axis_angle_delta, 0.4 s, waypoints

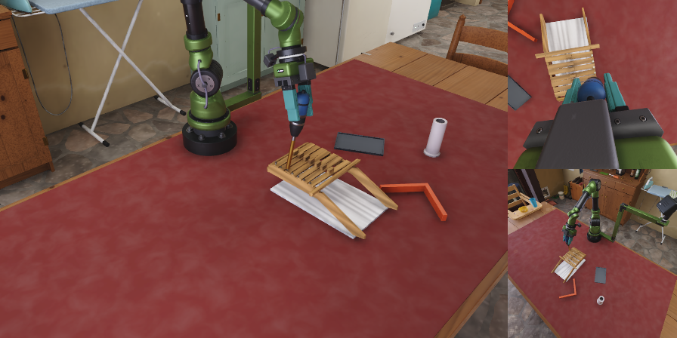R 362 -6 246, 37 -11 -92, 5 -99 14, 40. Camera 985 -755 771, -59 56 -58, 69 73 1

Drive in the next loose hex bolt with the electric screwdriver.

position: 0.1 0.0 -0.2; rotation: -0.55 -0.82 -0.14 0.1; gripper: 0.0
